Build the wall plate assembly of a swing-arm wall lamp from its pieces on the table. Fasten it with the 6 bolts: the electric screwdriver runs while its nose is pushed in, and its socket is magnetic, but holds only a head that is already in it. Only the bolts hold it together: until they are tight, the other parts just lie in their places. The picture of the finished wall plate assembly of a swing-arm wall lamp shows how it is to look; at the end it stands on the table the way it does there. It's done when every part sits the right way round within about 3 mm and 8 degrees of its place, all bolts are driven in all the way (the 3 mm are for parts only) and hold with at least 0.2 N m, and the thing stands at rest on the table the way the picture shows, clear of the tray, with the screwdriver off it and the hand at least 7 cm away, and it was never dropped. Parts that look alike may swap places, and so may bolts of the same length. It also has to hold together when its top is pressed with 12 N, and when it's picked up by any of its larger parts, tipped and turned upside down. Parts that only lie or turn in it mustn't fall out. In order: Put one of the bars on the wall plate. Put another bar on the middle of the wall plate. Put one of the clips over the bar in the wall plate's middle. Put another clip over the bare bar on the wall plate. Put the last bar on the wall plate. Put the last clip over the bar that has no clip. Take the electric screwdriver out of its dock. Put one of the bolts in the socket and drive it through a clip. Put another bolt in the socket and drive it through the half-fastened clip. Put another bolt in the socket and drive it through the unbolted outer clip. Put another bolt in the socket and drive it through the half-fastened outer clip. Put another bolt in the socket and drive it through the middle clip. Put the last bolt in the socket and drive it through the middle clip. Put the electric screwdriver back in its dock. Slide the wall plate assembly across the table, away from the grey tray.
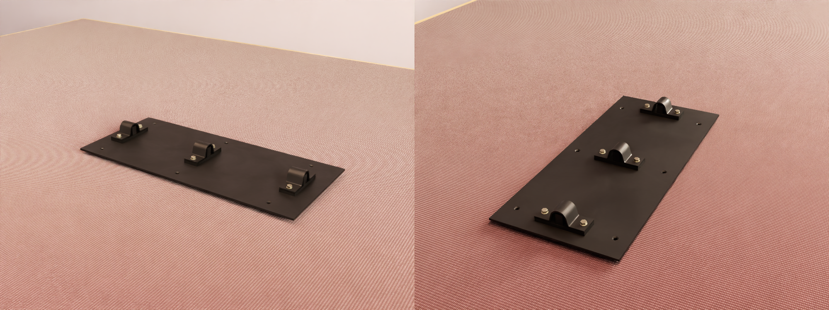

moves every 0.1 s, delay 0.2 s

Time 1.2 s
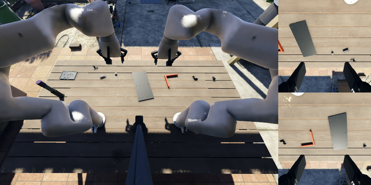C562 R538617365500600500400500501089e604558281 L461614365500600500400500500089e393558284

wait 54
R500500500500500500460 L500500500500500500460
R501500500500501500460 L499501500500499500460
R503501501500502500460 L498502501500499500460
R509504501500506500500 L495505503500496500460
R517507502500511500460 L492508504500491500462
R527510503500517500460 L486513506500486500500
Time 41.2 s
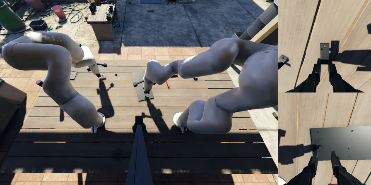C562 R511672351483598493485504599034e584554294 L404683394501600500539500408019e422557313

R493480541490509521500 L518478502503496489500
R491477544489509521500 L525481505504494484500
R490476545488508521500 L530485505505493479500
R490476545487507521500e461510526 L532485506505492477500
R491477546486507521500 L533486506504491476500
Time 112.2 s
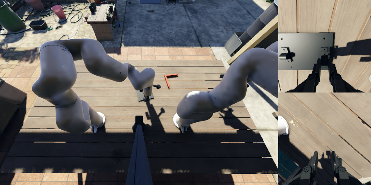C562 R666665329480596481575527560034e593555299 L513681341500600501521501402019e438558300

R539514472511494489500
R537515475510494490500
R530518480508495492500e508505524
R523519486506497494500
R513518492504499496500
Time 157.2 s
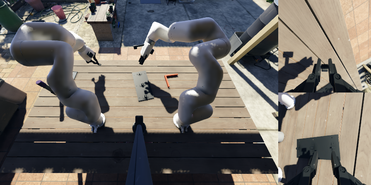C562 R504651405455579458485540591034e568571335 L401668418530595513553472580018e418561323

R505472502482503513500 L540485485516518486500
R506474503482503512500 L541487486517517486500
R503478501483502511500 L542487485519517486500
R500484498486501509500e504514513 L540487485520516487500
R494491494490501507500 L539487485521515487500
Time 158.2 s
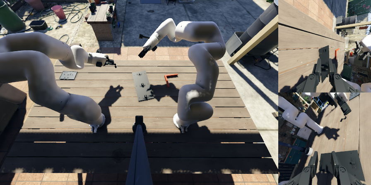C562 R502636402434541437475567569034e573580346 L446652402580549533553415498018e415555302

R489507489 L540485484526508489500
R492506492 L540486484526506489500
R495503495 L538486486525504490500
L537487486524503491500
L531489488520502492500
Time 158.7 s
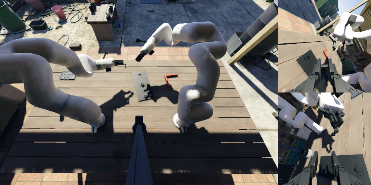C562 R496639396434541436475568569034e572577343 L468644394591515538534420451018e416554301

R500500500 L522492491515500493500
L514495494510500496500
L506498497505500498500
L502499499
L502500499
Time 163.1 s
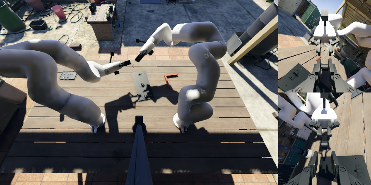C562 R496640396434541437475568569034e572577343 L479640389592496538526432431018e418555304

R493504492500499500500
R491504491
R491504491
R493505493
R493504494
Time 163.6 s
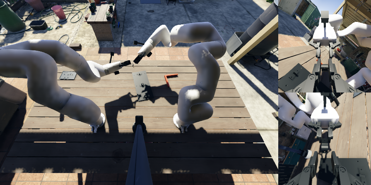C562 R492642392435541436474568569034e571576342 L479640389592496538526432431018e418555304

R493503494
R495503495500500500466
R497502496
R498502498
hold
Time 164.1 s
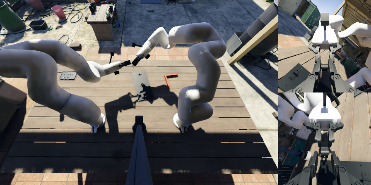C562 R489643389435540436474568569029e570575341 L479640389592496538526432431018e418555304

R500500500
hold
hold
hold
hold
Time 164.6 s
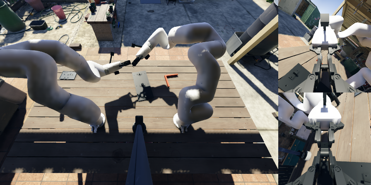C562 R489643389435541436474568569019e569575341 L479640389593496538525432431018e418555304

hold
hold
hold
R500500500
L500500500501500500515
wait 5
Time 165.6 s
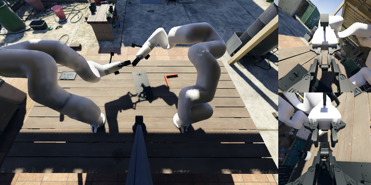C562 R489643389435541436474568569019e569575341 L479640389592496538525433431034e418555304

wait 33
R501500501 L498501500
R502499502 L496501499
R505498505 L491501496
R507497507501500499500 L484500493
R509497509502500498500 L475500492499500502500
R508499509505499497500 L470500490498501505523
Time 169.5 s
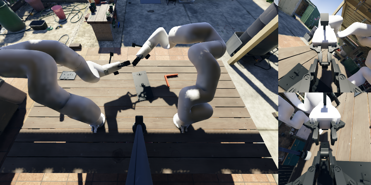C562 R491643391435541436474568569019e570576341 L476640388592496538526433431033e417555303

R509506509509498494500 L464502490495502512500
R508513508513497490500 L458504489493503519500e486499456
R506518508517497487500 L453504491491505526500
R505521507520497486500 L449505491488506532500
R505524507521496485500 L445505492487507535500
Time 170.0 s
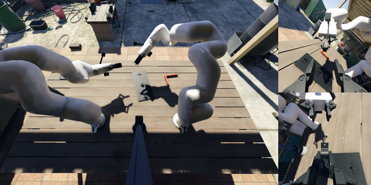C562 R495646396443558442480558578019e568573338 L457642382592519534538434435056e411554285

R504524507521495484500 L445506491486507536500
R505524507521495483500 L444504491485508537500
R506523507521495483500 L443502490484509536500
R506522507521495483500 L444503488483510535500
R505522506520495483500 L443503488483511535500
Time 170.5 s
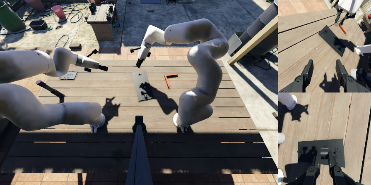C562 R498660400471591469485528595019e563568330 L424644376559580508569455443056e414555275

R504522505518495484500 L444502490482511534500
R505521505515495485500 L444502491481510533500
R503520503511496489500 L445501491480510532500
R502520502508498492500 L444501490478511533500
R502520501504499496500 L445500490478511533500
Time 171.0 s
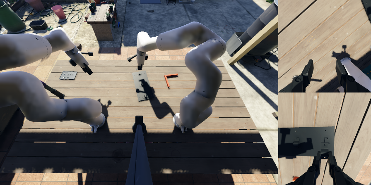C562 R501671403497600494480505598019e557568325 L396646370507597476578479441056e415554288

R500517501502499499500 L444500491477510532500
R500514500 L444499492477509531500
R499510500 L446499491476509530500
R500506500 L448500489477509528500
R501503500 L453503488480507524500
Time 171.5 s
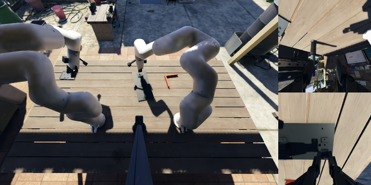C562 R501680404502600500478500598019e554570327 L362645364447561442572497431056e414556309

R500500501 L461508488485505519500
L468514487489504513500
L476517486494502507500
L481519487497501503500
L487517490
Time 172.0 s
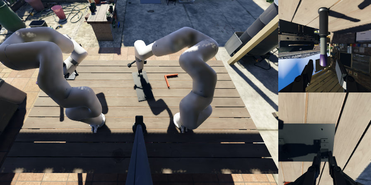C562 R501681404502600500478500598019e554570327 L342651357429527435568500426056e411561323

L492512492
L495506495
L497503498
hold
hold
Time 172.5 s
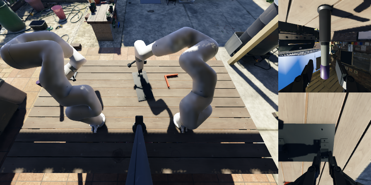C562 R501681404502600500478500598019e554570327 L338656353428526435567500426056e409563325

hold
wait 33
R500502500
R500504500
R500508499
R500510499
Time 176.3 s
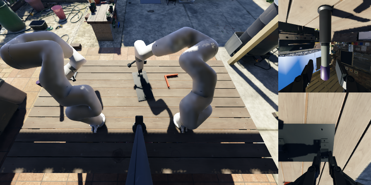C562 R501682404502600500478500598019e554570328 L337656353428526435567500426056e409563325

R500510499500500499500
R500508500e494503500
R500505500
R500504500
R501503500
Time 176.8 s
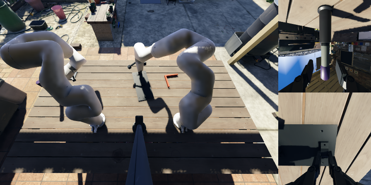C562 R501686403503600500478501598019e552572328 L337656353428526435567500426056e409563325

hold
R500502500
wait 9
R500502500500500500514
R500502500500500500509
hold
hold
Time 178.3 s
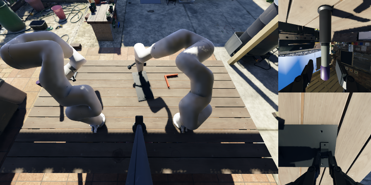C562 R501687404503600500479501598019e552572329 L337656353428526435567500426056e409563325

hold
R500500500500500501500
R499502499
R500503500500500502500
R500505500500500502500
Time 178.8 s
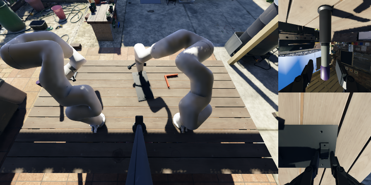C562 R501687404502600500479500598028e552572329 L337656353428526435567500426056e409563325

R501504501500501501500
R499503500
R499502500500500501500
hold
hold
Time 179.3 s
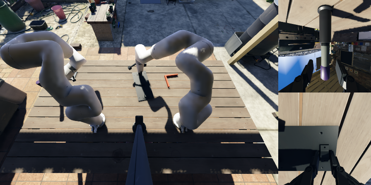C562 R501689404500600500479500598028e552573330 L337656353428526435567500426056e409563325

R499499500500500500472
hold
R500500500
hold
hold
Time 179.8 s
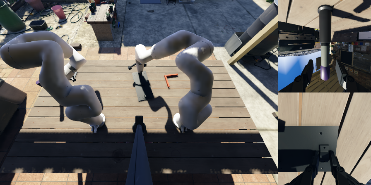C562 R501689404499600500479500598023e552573330 L337656353428526435567500426056e409563325

hold
hold
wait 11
R500500500500500500514
R500500500500500500511
hold
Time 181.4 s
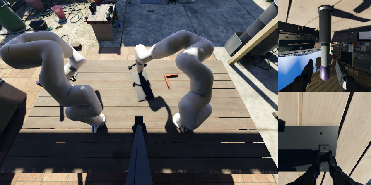C562 R501689404499600500479500598019e552573330 L337656353428526435567500426056e409563325

hold
R500500500
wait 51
L500501499
L499501498
L496502496
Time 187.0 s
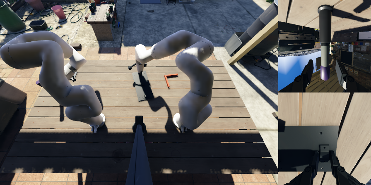C562 R501689404499600500479500598030e552573330 L337656353428526435567500426056e409563325

L492503492
L489504489
L488505489
L488505489
L489505489
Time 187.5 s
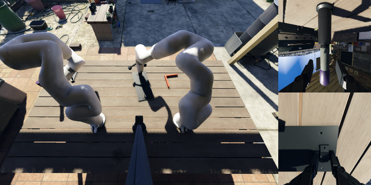C562 R501689404499600500479500598030e552573330 L333658349428526435567500426056e408563325

L489504489
L490503490
L492503492500500500460
L494502496500501500460
L497501498500501500460
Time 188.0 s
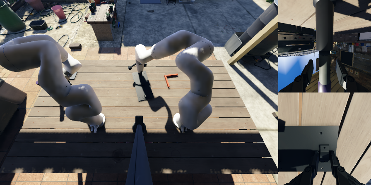C562 R501689404499600500479500598030e552573330 L328660344428526435567500426056e406563324

L499500499
L500500500500500500460
L500500500500499500460
hold
hold
